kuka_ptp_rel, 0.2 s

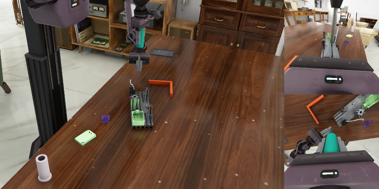R joints 112 -1 -108 91 -72 22 7, 428 72 293, 1 0 -100, -9 -100 0, 36. L joints 44 58 -104 95 25 34 -129, 425 81 134, 34 -93 -12, -94 -35 0, 2. Torso joints 801. Base. Camera 901 -1229 873, -27 79 -54, 93 35 4

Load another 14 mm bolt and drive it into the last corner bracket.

R: GRIP(26.2)
L: PTP_REL {A1 0.30, A2 0.44, A3 0.03, A4 0.62, A5 -0.29, A6 -0.18, A7 0.00}
L: GRIP(0.3)
